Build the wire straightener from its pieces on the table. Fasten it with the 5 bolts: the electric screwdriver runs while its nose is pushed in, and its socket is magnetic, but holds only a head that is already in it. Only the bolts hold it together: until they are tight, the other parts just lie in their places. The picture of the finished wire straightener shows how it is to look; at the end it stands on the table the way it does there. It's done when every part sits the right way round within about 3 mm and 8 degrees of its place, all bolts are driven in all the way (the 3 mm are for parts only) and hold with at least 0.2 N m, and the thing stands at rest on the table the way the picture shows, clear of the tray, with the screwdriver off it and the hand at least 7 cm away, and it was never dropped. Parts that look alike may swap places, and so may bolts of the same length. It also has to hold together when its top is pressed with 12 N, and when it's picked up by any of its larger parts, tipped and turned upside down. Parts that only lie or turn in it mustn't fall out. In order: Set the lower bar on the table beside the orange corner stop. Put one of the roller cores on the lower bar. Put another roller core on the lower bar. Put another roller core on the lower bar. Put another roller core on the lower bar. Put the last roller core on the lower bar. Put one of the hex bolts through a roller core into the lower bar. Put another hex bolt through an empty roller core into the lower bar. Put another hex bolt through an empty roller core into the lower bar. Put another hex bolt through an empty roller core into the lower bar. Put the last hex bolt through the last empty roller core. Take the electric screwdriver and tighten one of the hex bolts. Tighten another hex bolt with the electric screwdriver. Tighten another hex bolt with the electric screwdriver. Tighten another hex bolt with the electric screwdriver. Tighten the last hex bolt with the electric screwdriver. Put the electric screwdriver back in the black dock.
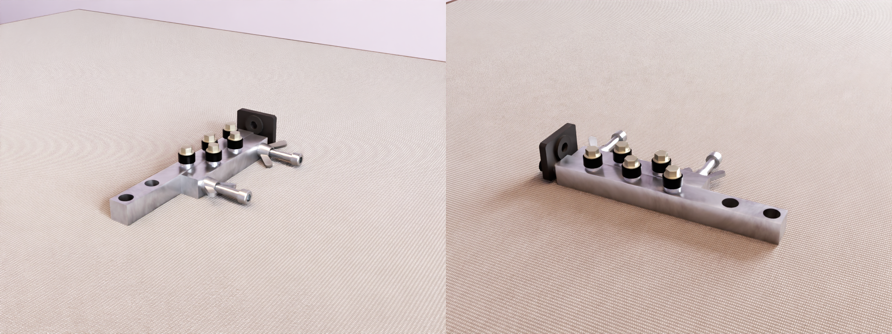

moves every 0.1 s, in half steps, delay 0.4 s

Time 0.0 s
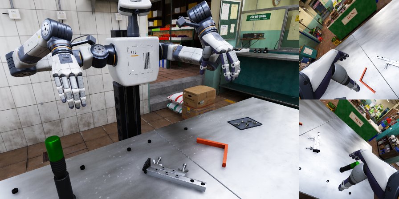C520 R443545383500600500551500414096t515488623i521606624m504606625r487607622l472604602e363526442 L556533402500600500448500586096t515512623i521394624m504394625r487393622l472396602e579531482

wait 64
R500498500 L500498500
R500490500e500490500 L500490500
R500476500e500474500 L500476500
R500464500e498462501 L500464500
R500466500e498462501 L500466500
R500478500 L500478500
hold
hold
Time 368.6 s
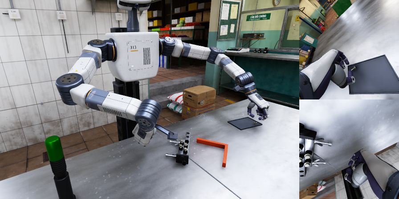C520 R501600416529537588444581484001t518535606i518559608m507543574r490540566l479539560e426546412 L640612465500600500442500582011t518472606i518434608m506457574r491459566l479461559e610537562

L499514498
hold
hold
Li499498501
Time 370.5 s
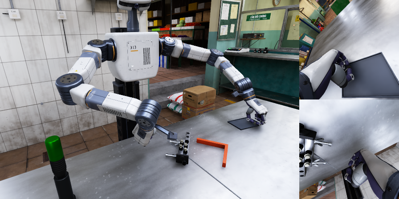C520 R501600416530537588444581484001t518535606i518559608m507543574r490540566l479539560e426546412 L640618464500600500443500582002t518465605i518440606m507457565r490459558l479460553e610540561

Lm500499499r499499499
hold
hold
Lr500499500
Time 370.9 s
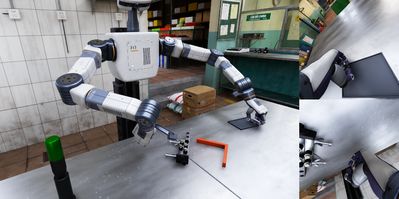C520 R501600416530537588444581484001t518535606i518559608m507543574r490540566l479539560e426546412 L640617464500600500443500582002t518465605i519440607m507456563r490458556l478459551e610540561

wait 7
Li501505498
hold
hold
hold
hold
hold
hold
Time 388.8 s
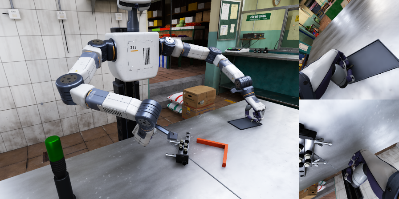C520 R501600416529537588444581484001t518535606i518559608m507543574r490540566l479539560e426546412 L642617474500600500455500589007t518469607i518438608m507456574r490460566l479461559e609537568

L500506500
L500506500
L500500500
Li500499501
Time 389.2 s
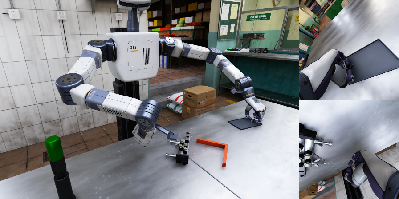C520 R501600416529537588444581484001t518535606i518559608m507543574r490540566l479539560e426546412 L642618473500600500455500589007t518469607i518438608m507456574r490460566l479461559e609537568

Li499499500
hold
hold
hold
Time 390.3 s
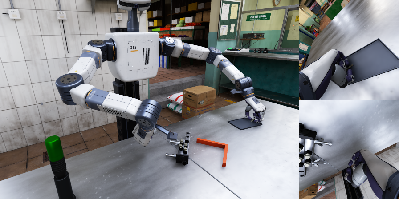C520 R501600416529537588444581484001t518535606i518559608m507543574r490540566l479539560e426546412 L642618473500600500455500589004t518467606i518439607m507456574r490460565l479461559e609537568

Li500503500m500500497r500500497l500500498
Lt501497499m500500497r500499497l500500498
Li501504499m500500497l500499498
Lt500499501i500501500m500500497r500499497l500499498
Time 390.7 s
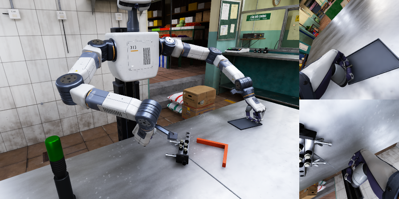C520 R501600416529537588444581484001t518535606i518559608m507543574r490540566l479539560e426546412 L642618473500600500455500589000t518462604i519443606m507456570r490460561l479461555e609537568

Lt500497500i500503499r500499498
Lt500496498i500504498m500499498r500499499l500499499
Lt500495498i501505498r500498499l500499499
Lm500499499l500499499
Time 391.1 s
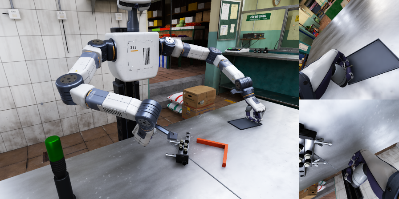C520 R501600416530537588444581484001t518535606i518559608m507543574r490540566l479539560e426546412 L642618473500600500455500589000t518461605i519444606m507456566r490459558l479460553e609537568

hold
hold
Lt501495498
hold
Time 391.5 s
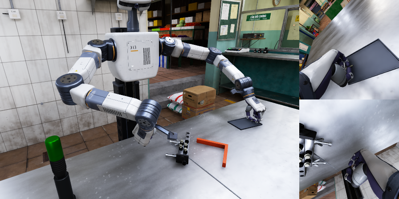C520 R501600416530537588444581484001t518535606i518559608m507543574r490540566l479539560e426546412 L642618473500600500455500589000t518461605i519445607m507455563r490458556l478459551e609537568

hold
hold
hold
hold
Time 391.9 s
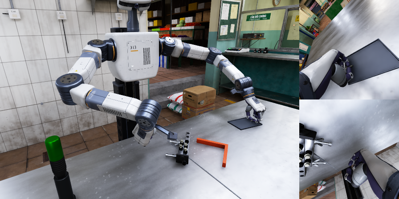C520 R501600416530537588444581484001t518535606i518559608m507543574r490540566l479539560e426546412 L642618473500600500455500589000t518460605i519445607m507455563r490457556l478459551e609537568

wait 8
Li501505497
hold
hold
hold
hold
hold
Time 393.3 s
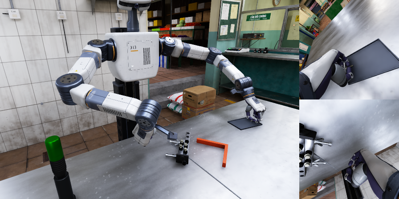C520 R501600416530537588444581484001t518535606i518559608m507543574r490540566l479539560e426546412 L642618473500600500455500589000t518460605i519445607m507455563r490457556l478459551e609537568

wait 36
L498482501t501496498i501504498
L496458502499498503500
L492446498492488511500t500496499
L484450493484478525500i500504498
L477456488480470534500
L472464483482466537500
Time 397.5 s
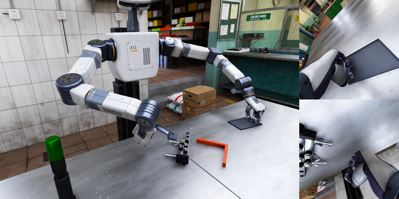C520 R501600416529537588444581484001t518535606i518559608m507543574r490540566l479539560e426546412 L642616473500600500455500589000t518460605i519445607m507455563r490457556l478459551e609536569

L466470480484466541500
L463478479485468543500
L460482477486468544500
L460486474488470545500
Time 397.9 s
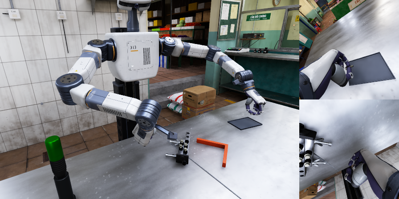C520 R501600416530537588444581484001t518535606i518559608m507543574r490540566l479539560e426546412 L637605471482598487440500580000t518460606i519445607m507455563r490457556l478459551e609533573

L459488475491470546500
L457488476491470546500t501497498
L456488474493470545500
L455492472494472547500
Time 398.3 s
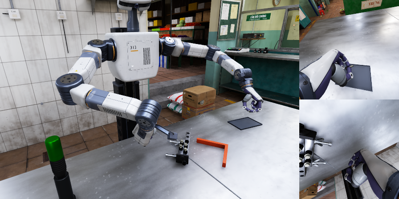C520 R501600416530537588444581484001t518535606i518559608m507543574r490540566l479539560e426546412 L628600466458586470424486564000t517460606i519445607m507455563r490457556l478459551e609533573

L456494474498474549500t501496498
L455496472498474551500
L453494473500476550500
L452494474502476549500
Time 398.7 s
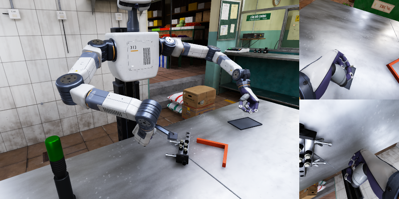C520 R501600416529537588444581484001t518535606i518559608m507543574r490540566l479539560e426546412 L618597459441566454421463548000t518461606i519445607m507455563r490457556l478459551e609535572

L449494473504476548500
L449496473506478549500e502508483
L448496472509478550500
L448498472511478549500
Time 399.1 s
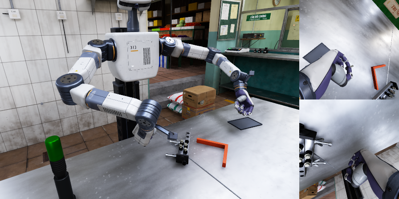C520 R501600416529537588444581484001t518535606i518559608m507543574r490540566l479539560e426546412 L608595453431542441432435534000t518461606i519445607m507455563r490457556l478459551e609538569

L446500473513478548500
L445502475515480549500
L444500474516480550500
L443500472517480548500
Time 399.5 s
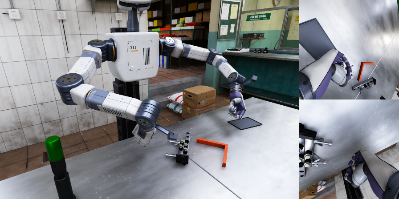C520 R501600416529537588444581484001t518535606i518559608m507543574r490540566l479539560e426546412 L597593447431520431455413520000t518461606i519445607m507455563r490457556l478459551e609540565

L442500470519480547500
L445502471522480547500
L445502471523482546500
L444502469523482546500
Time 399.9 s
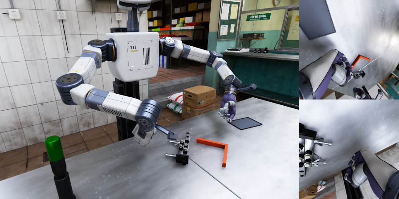C520 R501600416529538588444581484001t518535606i518559608m507543574r490540566l479539560e426546412 L586593441438504421488401504000t518461606i519445607m507455563r490457556l478459551e609544559

L447502470525482546500
L448502472527484545500e496506459
L448502472529484544500
L445502471530484543500
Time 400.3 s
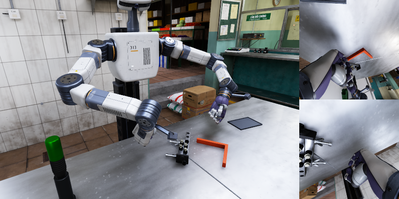C520 R501600416529538588444581484001t518535606i518559608m507543574r490540566l479539560e426546412 L574593434450498414522403489000t518461606i519445607m507455563r490457556l478459551e608547552

L445502471532486542500
L447502470532486542500
L450504471534484541500
L450506471536484540500
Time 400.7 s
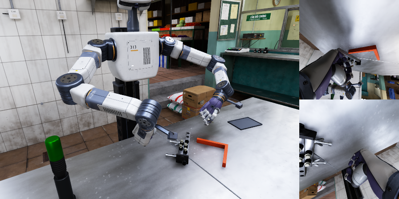C520 R501600416529537588444581484001t518535606i518559608m507543574r490540566l479539560e426546412 L563593428462502408554420475000t518461606i519445607m507455563r490457556l478459551e607549543

L451506472536484537500
L452510474536484537500
L454508475537482534500
L458512478539482533500
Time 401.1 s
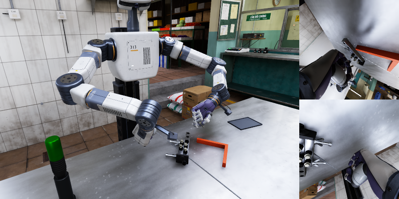C520 R501600416529537588444581484001t518535606i518559608m507543574r490540566l479539560e426546412 L552594421470515406579448467000t518461606i519445607m507455563r490457556l478459551e604551533

L468514479534484529500
L474522482529488523500
L483528486518492515500
L494536494507496505500
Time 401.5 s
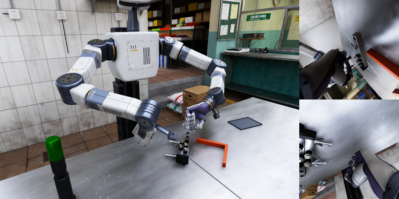C520 R501600416529537588444581484001t518535606i518559608m507543574r490540566l479539560e426546412 L542597416475534409593480467000t518461606i519445607m507455563r490457556l478459551e601552523

L500528500t500496499
L498512501500500500500
hold
hold
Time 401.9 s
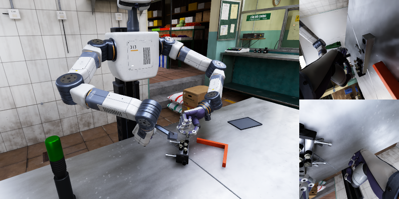C520 R501600416529537588444581484001t518535606i518559608m507543574r490540566l479539560e426546412 L537603413476546414596500473000t518461606i519445607m507455563r490457556l478459551e598555519

hold
hold
hold
hold
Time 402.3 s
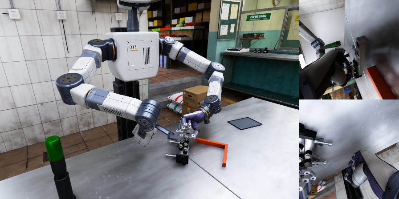C520 R501600416529537588444581484001t518535606i518559608m507543574r490540566l479539560e426546412 L537605413477546415596500473000t518460606i519445607m507455563r490457556l478459551e597556519

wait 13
Lt501496498
hold
hold
hold
hold
hold
hold
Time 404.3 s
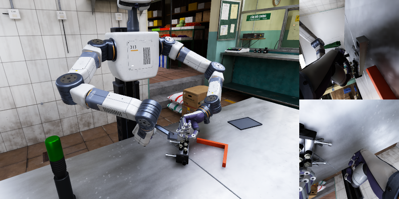C520 R501600416529537588444581484001t518535606i518559608m507543574r490540566l479539560e426546412 L537605413477546414596500473000t518460606i519445607m507455563r490457556l478459551e597556519

hold
hold
hold
hold
hold
Lt500496498
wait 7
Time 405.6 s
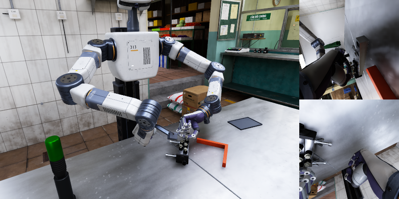C520 R501600416529537588444581484001t518535606i518559608m507543574r490540566l479539560e426546412 L537605413477546414596500473000t518460606i519445607m507455563r490457556l478459551e597556519

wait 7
L501500502
L503500505498500501500
L504500507496500500500
L502502508494500501500
L502504508495500503500
L501506506496500502500
L502504504
Li501504498
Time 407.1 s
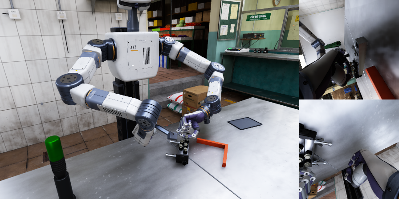C520 R501600416530537588444581484001t518535606i518559608m507543574r490540566l479539560e426546412 L538605414477544414596499474000t518460606i519445607m507455563r490457556l478459551e598557521

L501502502
L500502500
hold
L500502500
